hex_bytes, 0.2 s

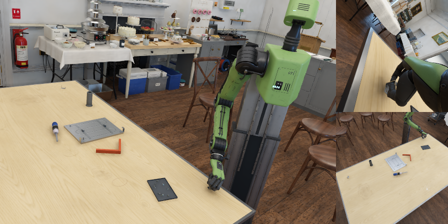R 336 878 1153, -36 90 -23, 26 -14 -95, 0, tips 17 39 106, 20 51 108, 7 44 63, -10 42 57. Base. Camera 1657, 6 40 91, 99 -15 0

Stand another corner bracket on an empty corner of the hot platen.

7DE8097B5800800800FFD80C80E7FF800800800800800800800800800800800800
